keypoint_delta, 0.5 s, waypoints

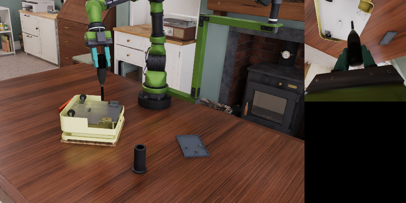R -178 326 1091, 19 91 -37, 90 -1 44, 37. Camera 1362, 2 40 92, 100 -5 0

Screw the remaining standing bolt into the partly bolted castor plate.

R412496421506501507490501499
